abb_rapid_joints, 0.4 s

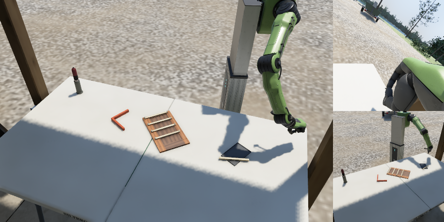R joints -53 58 71 39 40, 175 -490 76, 21 7 -98, 89 39 22, 0, tips 18 39 106, 19 52 108, 7 44 68, -10 41 61. Torso joints 836. Base. Camera -452 -1662 1197, -6 76 -65, 100 8 -1
MoveAbsJ [-53.4,58.0,71.2,38.8,40.0], vmax, fine, tool0;
g_MoveTo 0.0;
Set_thumb [17.6,39.0,106.0];
Set_index [19.2,51.8,107.8];
Set_middle [6.8,44.0,68.1];
Set_ring [-9.8,41.2,61.0];
Set_torso [836.2];
Set_base [0.0,0.0,0.0];

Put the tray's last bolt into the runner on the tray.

MoveAbsJ [-53.5,57.9,71.0,39.1,39.9], vmax, fine, tool0;
Set_thumb [17.4,40.9,105.0];
Set_index [19.9,49.5,105.9];
Set_middle [6.7,44.0,68.8];
Set_ring [-9.8,41.2,60.9];
Set_base [0.0,0.0,-3.1];
